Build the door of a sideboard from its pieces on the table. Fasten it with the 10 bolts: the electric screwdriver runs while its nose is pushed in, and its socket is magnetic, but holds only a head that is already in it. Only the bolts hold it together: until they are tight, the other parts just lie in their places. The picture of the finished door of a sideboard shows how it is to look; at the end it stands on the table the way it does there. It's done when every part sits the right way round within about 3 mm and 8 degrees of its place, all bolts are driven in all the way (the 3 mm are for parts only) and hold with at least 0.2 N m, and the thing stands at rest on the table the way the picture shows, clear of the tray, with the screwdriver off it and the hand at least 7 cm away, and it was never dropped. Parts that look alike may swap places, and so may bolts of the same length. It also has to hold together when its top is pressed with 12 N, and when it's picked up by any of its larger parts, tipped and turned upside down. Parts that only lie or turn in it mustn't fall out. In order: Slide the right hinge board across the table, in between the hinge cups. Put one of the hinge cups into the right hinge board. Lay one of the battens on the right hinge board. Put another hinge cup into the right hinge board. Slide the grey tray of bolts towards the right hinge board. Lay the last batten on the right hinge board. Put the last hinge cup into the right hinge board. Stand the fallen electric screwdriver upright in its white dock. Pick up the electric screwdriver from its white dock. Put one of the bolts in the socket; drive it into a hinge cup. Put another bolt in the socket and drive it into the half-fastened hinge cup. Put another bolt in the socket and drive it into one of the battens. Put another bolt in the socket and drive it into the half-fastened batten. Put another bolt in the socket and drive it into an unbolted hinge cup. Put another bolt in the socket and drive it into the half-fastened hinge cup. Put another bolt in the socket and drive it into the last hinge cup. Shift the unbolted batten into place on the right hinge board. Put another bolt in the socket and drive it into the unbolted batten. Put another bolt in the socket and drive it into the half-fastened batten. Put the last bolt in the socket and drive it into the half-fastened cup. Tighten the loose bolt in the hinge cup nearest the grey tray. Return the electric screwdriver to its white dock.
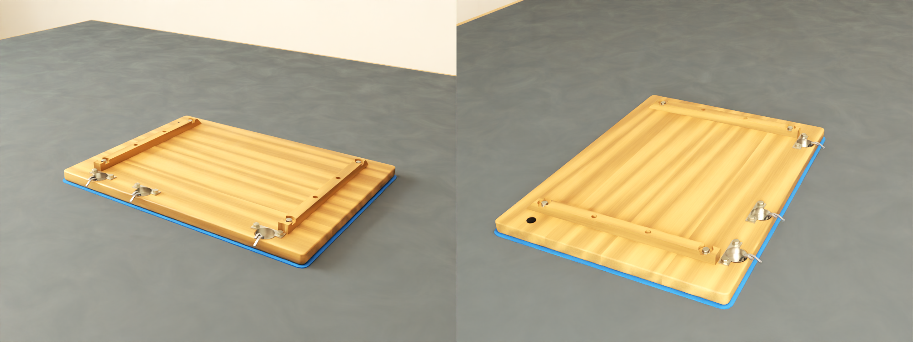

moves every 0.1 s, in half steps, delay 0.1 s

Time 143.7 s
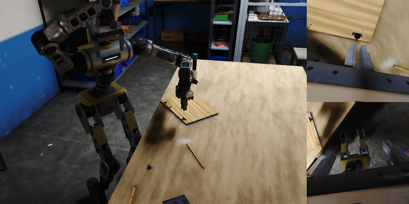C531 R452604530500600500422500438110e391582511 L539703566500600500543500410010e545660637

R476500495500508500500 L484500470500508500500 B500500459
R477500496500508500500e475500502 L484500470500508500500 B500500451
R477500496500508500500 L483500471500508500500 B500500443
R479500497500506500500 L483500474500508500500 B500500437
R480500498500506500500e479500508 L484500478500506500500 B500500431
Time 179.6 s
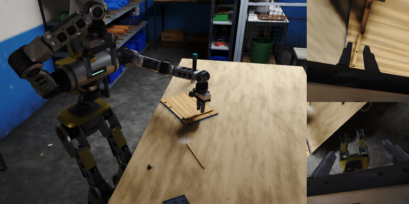C531 R451604487499600500434499425110e394583457 L564711575500600500456500590026e515666627

L457474446500510500500
L450480435499512502500e511498475
L446486428499512502500e517492472
L443490426500512500506e518494465
L440494423500514500500e518496458
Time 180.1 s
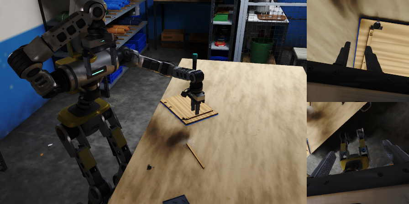C531 R451604487499600499434499425110e394583457 L553706561500600500465500594034e518666622

L443494423499514502500e518494452
L443496423499514502500e516496445
L441498424500514500505e515498441
L441500424500514500500e512498438
L441500424499512502500e509498436
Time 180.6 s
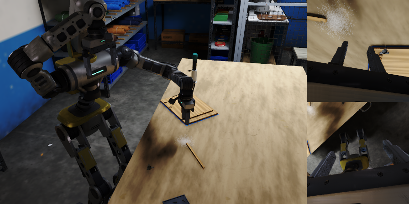C531 R451604487499600500434499425110e394583457 L535705537500600500478500598045e523665605

L438500425499512502500e506496433
L440504426500514500506
L441506424500514500500
L440510426499514502500
L441508424499514502500
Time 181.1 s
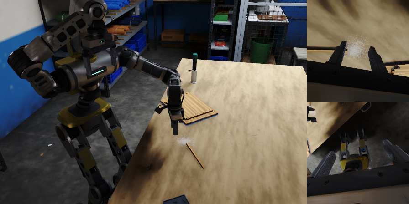C531 R451604487499600499434499425110e394583457 L521705518500600501490499599051e523666588

L441510424498514499505e478502422
L441512424498514499500
L441512424500512500500
L443514426500512500500
L443516429497514500508
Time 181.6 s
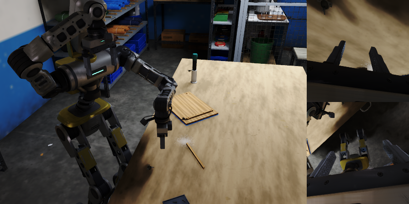C531 R451604487499600499434499425110e394583457 L505708497500600501502499600056e516667567

L447516433497512500500
L454514441500510500500
L463510451500508500500
L472508465498508499500
L481506476
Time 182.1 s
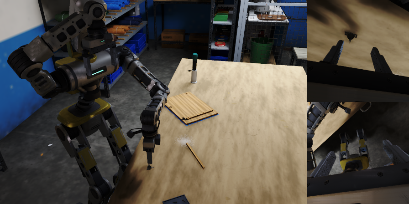C531 R451604487499600500434499425110e394583457 L492712480500600501513499599064e505666550

L489504485499502502500
hold
hold
hold
L500502500
hold
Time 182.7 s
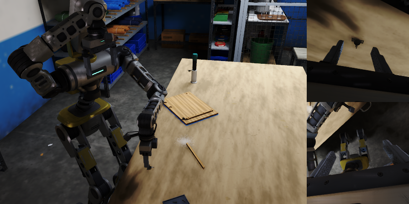C531 R451604487499600500434499425110e394583457 L489713476500600500515500599064e502666547

L500500500
hold
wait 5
L500500500500500500493
L500504500
L500512500500500500485
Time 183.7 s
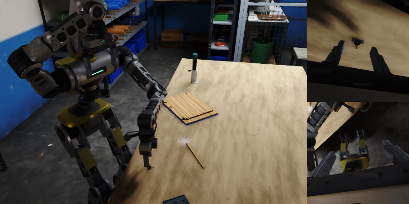C531 R451604487499600500434499425110e394583457 L489713476500600500515500599057e502666547

L500522500
L498530499501500498500e497504500
L498534499
L501528498
L500520500
